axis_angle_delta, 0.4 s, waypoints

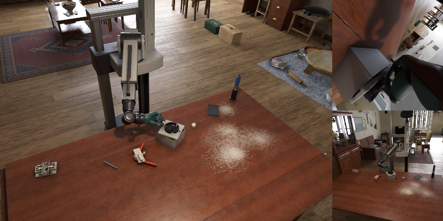R 593 -22 873, 73 67 -10, -66 67 -35, 0, tips 18 41 104, 20 54 103, 6 32 75, -8 29 67, -17 31 60. Base. Camera 1515 -552 1919, -65 38 -66, 48 88 3

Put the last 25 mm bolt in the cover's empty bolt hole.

position: 0.1 -0.1 -0.1; rotation: 0.24 0.97 -0.01 3.4; thumb: 0.0 0.3 -0.2; index: 0.0 -0.1 -0.1; middle: 0.0 0.0 0.0; ring: 0.0 0.0 -0.1; little: 0.1 0.0 0.0
base: 0.0 0.0 0.0
